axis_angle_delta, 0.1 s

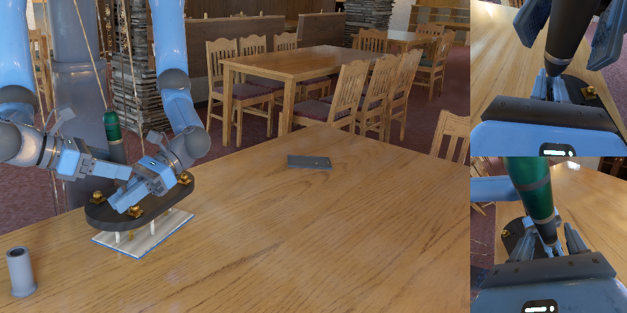R 518 -120 217, 13 91 -38, 99 -14 1, 60. L 522 -131 136, 13 -91 -39, -99 -13 -2, 14. Base. Camera 1291 -403 573, -74 55 -38, 58 81 3

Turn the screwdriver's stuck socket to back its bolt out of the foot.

right position: 0.0 0.0 0.0
left position: 0.1 0.0 0.0; rotation: -0.10 -0.10 0.99 3.5; gripper: 0.0
base: 0.0 0.0 0.0
